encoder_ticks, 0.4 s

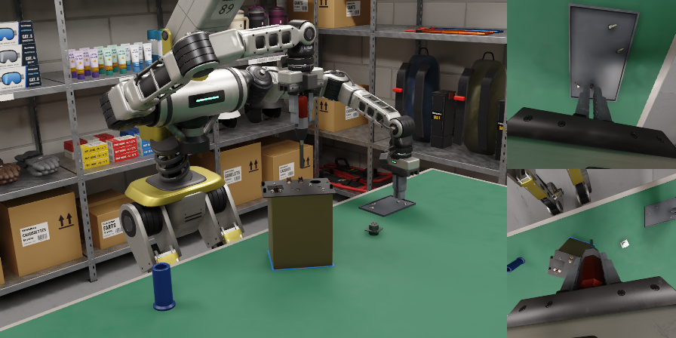R joints 119 -7 -89 78 -61 93 -89, 343 120 1086, 0 -1 -100, 8 100 -1, 33. L joints 47 81 -66 88 -96 72 -93, 377 500 788, 0 0 -100, -98 17 0, 8. Torso joints 372. Base. Camera 1397 -947 1420, -73 62 -30, 66 75 -4
3405,1965,1035,2930,1353,3111,1033,33,2588,2970,1300,3053,960,2866,988,8,372,0,0,2048

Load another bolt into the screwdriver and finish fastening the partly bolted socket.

3406,1965,1036,2930,1354,3112,1033,23,2590,2969,1303,3042,963,2869,945,9,372,0,0,2048
